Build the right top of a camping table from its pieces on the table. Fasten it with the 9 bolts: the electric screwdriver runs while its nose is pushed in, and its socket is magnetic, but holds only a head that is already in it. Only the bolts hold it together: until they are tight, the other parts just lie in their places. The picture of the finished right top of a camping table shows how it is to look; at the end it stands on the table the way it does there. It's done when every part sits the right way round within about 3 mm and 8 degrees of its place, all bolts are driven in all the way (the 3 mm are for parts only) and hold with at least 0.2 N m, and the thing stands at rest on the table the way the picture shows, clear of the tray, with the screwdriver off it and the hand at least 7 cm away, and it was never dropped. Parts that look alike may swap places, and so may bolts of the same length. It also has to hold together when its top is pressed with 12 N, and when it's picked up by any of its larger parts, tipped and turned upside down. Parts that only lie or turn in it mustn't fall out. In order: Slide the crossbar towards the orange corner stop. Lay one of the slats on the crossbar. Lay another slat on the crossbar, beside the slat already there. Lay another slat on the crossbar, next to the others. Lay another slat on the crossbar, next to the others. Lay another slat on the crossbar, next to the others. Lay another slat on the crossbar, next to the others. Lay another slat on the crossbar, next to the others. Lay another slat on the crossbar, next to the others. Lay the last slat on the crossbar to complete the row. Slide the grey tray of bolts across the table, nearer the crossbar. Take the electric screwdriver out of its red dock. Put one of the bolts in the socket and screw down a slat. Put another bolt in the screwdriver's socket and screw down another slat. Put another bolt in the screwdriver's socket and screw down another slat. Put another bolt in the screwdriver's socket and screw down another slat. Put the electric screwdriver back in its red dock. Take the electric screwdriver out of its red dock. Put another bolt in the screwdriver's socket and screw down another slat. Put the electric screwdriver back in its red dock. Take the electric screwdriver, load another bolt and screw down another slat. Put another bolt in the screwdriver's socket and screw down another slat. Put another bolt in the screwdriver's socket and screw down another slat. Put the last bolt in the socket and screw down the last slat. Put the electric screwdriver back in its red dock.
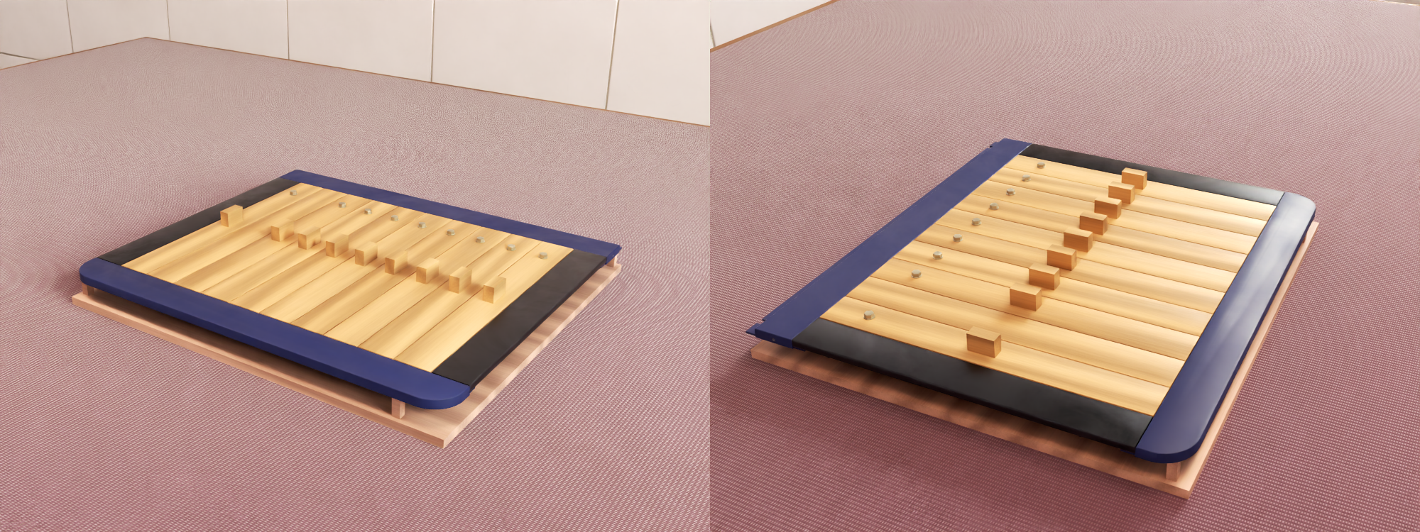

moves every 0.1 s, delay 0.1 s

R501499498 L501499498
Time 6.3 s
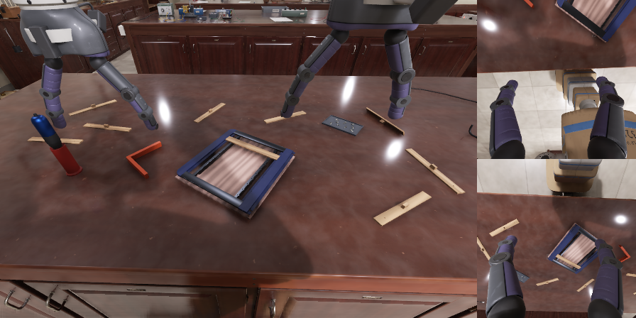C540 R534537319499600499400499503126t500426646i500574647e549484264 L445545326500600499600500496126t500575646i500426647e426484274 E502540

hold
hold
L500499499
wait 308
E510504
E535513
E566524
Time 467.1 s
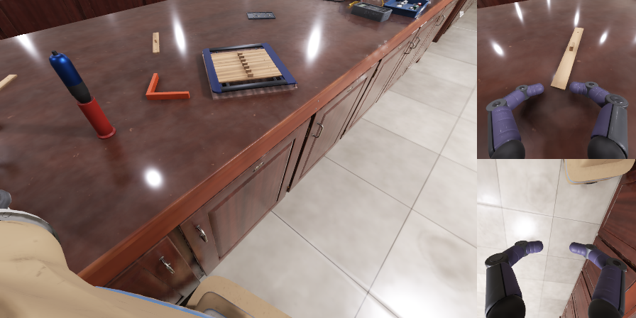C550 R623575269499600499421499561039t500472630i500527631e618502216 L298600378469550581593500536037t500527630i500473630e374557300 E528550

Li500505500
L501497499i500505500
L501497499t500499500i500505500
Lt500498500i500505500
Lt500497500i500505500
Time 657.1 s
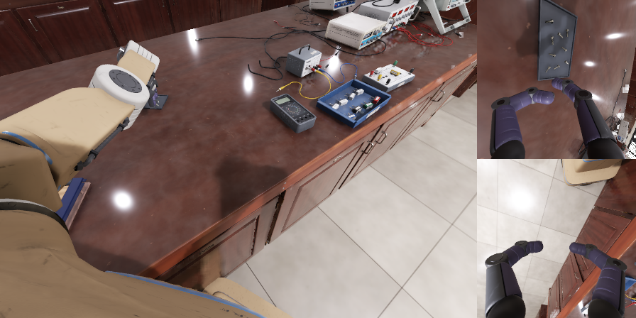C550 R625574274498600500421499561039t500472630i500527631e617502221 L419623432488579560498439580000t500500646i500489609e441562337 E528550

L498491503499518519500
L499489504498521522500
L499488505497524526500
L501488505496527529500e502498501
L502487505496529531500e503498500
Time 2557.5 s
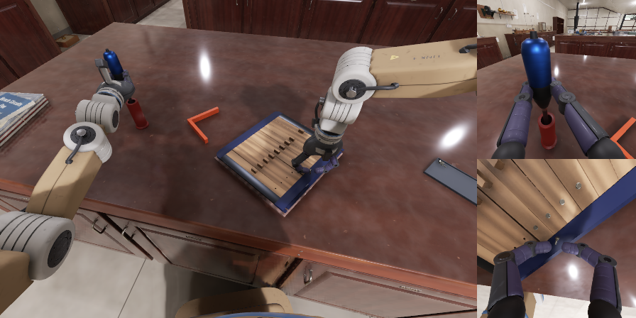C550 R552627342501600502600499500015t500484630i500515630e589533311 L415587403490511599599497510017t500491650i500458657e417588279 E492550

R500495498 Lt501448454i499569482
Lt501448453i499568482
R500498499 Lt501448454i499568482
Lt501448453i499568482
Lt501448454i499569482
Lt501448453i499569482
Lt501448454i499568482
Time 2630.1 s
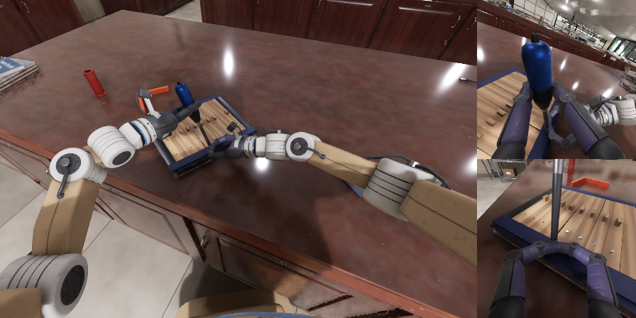C550 R478630369418540541544499590000t500496630i500504630e571585301 L470593372565512575573460444015t500492650i500460657e422600267 E492550

Lt502450458i498567481
Lt502449456i498567481
Lt502450458i498567481
Lt502449456i498567481
Lt502450458i498567481
Lt502449456i498567481
Lt502450458i498567481
Lt502449456i498567481
Lt502450458i498567481
Lt502449456i498567481
Lt502450458i498567481
Lt502449456i498567481
Lt502450458i498567481
Lt502449457i498567481
Lt502450458i498567481
Lt502449456i498567481
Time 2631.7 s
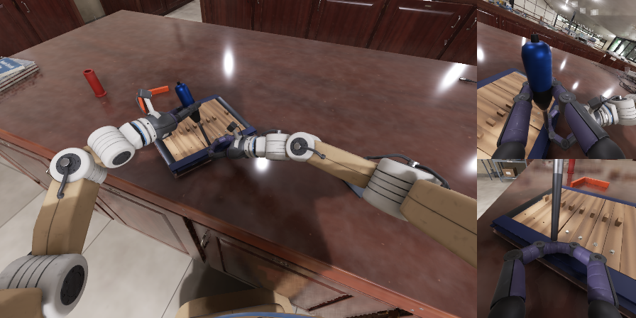C550 R478630369418540541544499590000t500496630i500504630e571585301 L470593372565512575573460444015t500492650i500460657e422600267 E492550

Lt502450458i498567481
Lt502449456i498567481
Lt502450458i498567481
Lt502449456i498567481
Lt502450458i498567481
Lt503449456i498567481
Lt502450458i498567481
Lt503449456i498567481
Lt502450458i498567481
Lt503449457i498567481
Lt502450458i498567481
Lt503449456i498567481
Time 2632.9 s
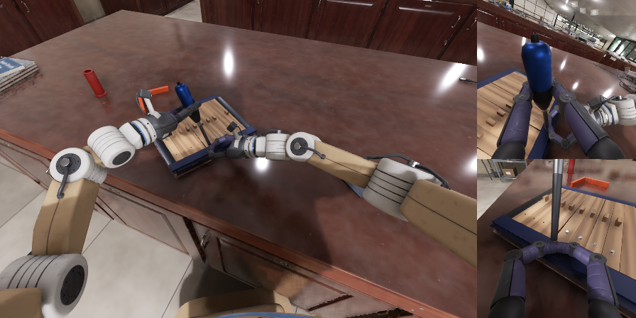C550 R478630369418540541544499590000t500496630i500504630e571585301 L470593372565512575573460444015t500492650i500460657e422600267 E492550

Lt502450458i498567481
Lt503449456i498567481
Lt502450458i498567481
L499497499t503449456i498567481
L499496499t503450458i498567481
Lt503449456i498567481
Lt503450458i498567481
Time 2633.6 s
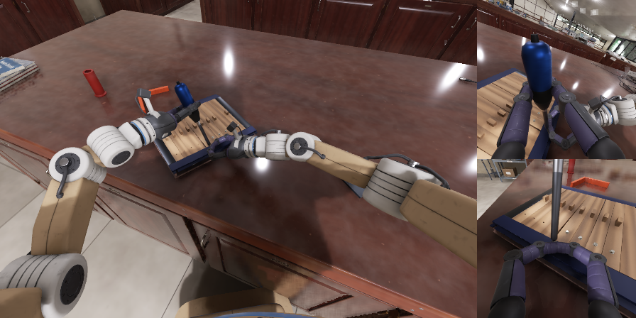C550 R478630369418540541544499590000t500496630i500504630e571585301 L469593372565512575573460444015t500492650i500460657e422600267 E492550

Lt503449456i498567481
Lt503450458i498567481
Lt503449456i498567481
Lt503450458i498567481
Lt503449456i498567481
Lt503450458i498567481
Lt503449457i498567481
Lt503450458i498567481
Lt503449456i498567481
Lt503450458i498567481
Lt503449456i498567481
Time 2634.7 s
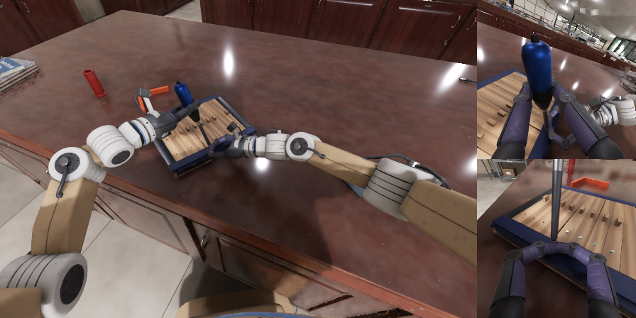C550 R478630369418540541544499590000t500496630i500504630e571585301 L469593372565512575573460444015t500492650i500460657e422600267 E492550

Lt503450458i498567481
Lt503449456i498567481
Lt503450458i498567481
Lt503449456i498567481
Lt503450458i498567481
Lt503449456i498567481
Lt503450458i498567481
Lt503449456i498567481
Lt503450458i498567481
Lt503449456i498567481
Lt503450458i498567481
Lt503449457i498567481
Lt503450458i498567481
Lt503449456i498567481
Lt503450458i498567481
Lt503449456i498567481
Lt503450458i498567481
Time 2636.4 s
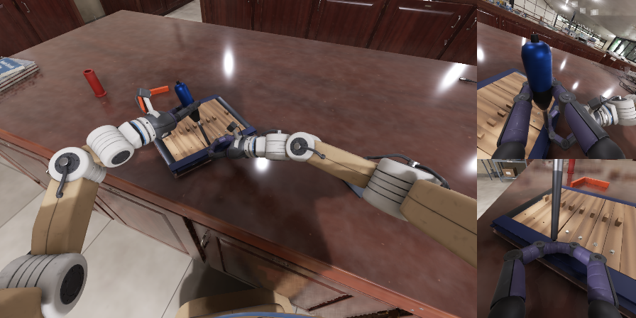C550 R478630369418540541544499590000t500496630i500504630e571585301 L469593372565512575573460444015t500492650i500460657e422600267 E492550

Lt503449456i498567481
Lt503450458i498567481
Lt503449456i498567481
Lt503450458i498567481
Lt503449456i498567481
Lt503450458i498567481
Lt503449457i498567481
Lt503450458i498567481
Lt503449456i498567481
Lt503450458i498567481
Lt503449456i498567481
Lt503450458i497567481
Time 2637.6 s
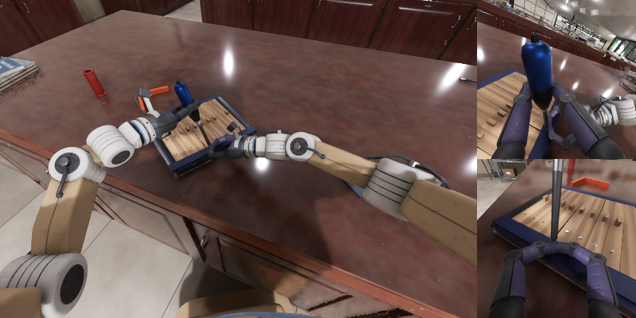C550 R478630369418540541544499590000t500496630i500504630e571585301 L469593372565512575573460444015t500492650i500460657e422600267 E492550

Lt503449456i497567481
Lt503450458i497567481
Lt503449457i497567481
Lt503450458i497567481
Lt503449456i497567481
Lt503450458i497567481
Lt503449456i497567481
Lt503450458i497567481
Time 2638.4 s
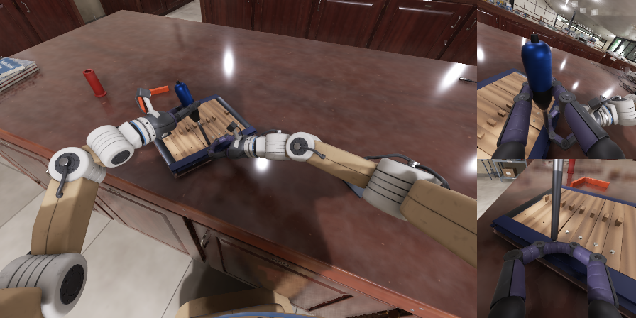C550 R478630369418540541544499590000t500496630i500504630e571585301 L469593372565512575573460444015t500492650i500460657e422600267 E492550

Lt503449456i497567481
Lt503450458i497567481
Lt503449456i497567481
Lt503450458i497567481
Lt503449457i497567481
L500499498t503450458i497567481
Lt503449456i497567481
L500499499t503450458i497567481
L500499499t503449456i497567481
Lt503450458i497567481
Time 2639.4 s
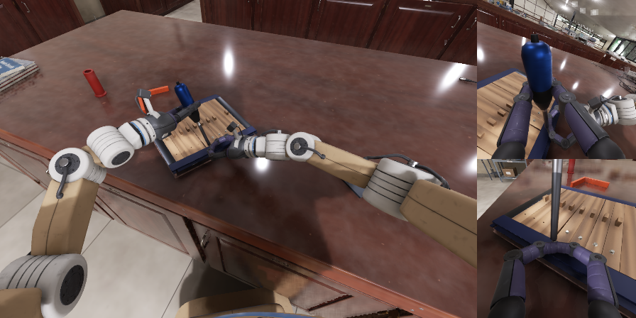C550 R478630369418540541544499590000t500496630i500504630e571585301 L469593372565512575573460444015t500492650i500460657e422600267 E492550

Lt503449456i497567481
Lt503450458i497567481
Lt503449457i497567481
Lt503450458i497567481
Lt503449456i497567481
Lt503450458i497567481
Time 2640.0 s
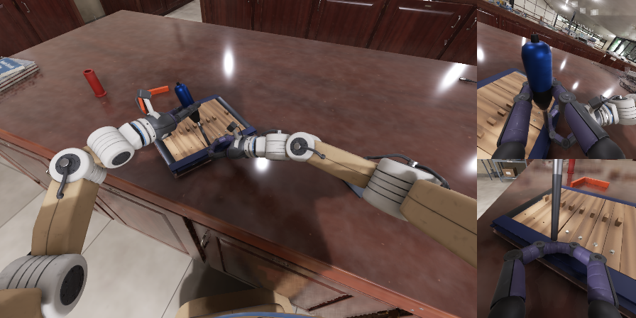C550 R478630369418540541544499590000t500496630i500504630e571585301 L469593372565512575573460444015t500492650i500460657e422600267 E492550

Lt503449456i497567481
Lt503450458i497567481
Lt503449456i497567481
Lt503450458i497567481
Lt503449456i497567481
Lt503450458i497567481
Lt503449457i497567481
Lt503450458i497567481
Lt503449456i497567481
Lt503450458i497567481
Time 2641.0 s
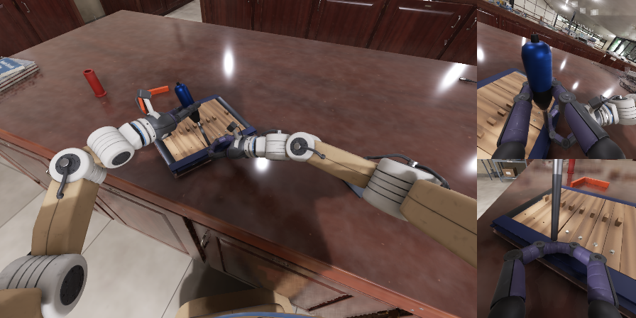C550 R478630369418540541544499590000t500496630i500504630e571585301 L469593372565512575573460444015t500492650i500460657e422600267 E492550

Lt503449456i497567481
Lt503450458i497567481
Lt503449456i497567481
Lt503450458i497567481
Lt503449457i497567481
Lt503450458i497567481
Lt503449456i497567481
Lt503450458i497567481
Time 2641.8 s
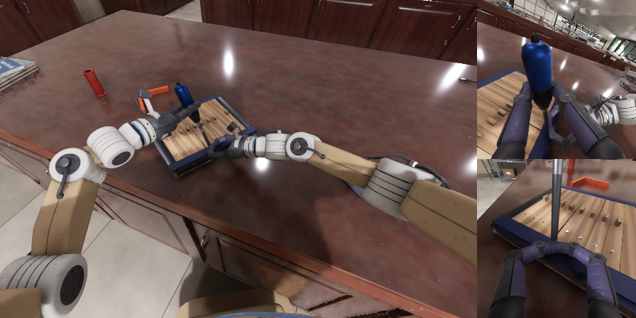C550 R478630369418540541544499590000t500496630i500504630e571585301 L469593372565512575573460444015t500492650i500460657e422600267 E492550

Lt503449456i497567481
Lt503450458i497567481
Lt503449456i497567481
Lt503450458i497567481
Lt503449457i497567481
Lt503450458i497567481
Lt503449456i497567481
Lt503450458i497567481
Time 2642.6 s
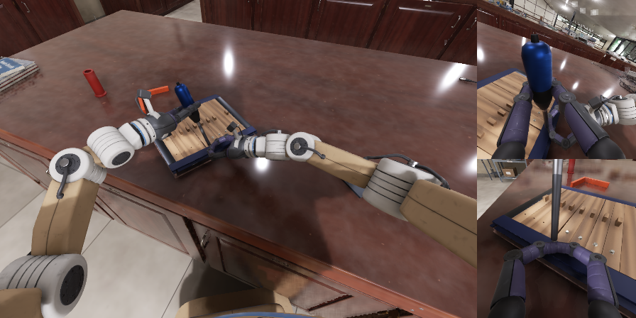C550 R478630369418540541544499590000t500496630i500504630e571585301 L469593372565512575573460444015t500492650i500460657e422600267 E492550

Lt503449456i497567481
Lt503450458i497567481
Lt503449456i497567481
Lt503450458i497567481
Lt503449457i497567481
Lt503450458i497567481
Lt503449456i497567481
Lt503450458i497567481
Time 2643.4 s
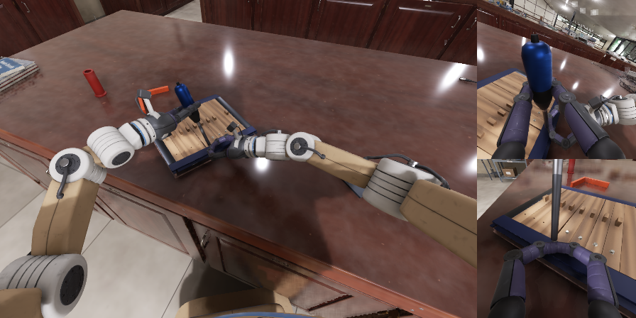C550 R478630369418540541544499590000t500496630i500504630e571585301 L469593372565512575573460444015t500492650i500460657e422600267 E492550

Lt503449456i497567481
Lt503450458i497567481
Lt503449456i497567481
Lt503450458i497567481
Lt503449457i497567481
Lt503450458i497567481
Lt503449456i497567481
Lt503450458i497567481
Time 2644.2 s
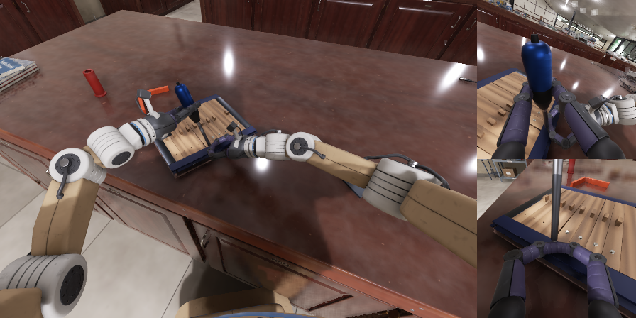C550 R478630369418540541544499590000t500496630i500504630e571585301 L469593372565512575573460444015t500492650i500460657e422600267 E492550

Lt503449456i497567481
Lt503450458i497567481
Lt503449457i497567481
Lt503450458i497567481
Lt503449456i497567481
Lt503450458i497567481
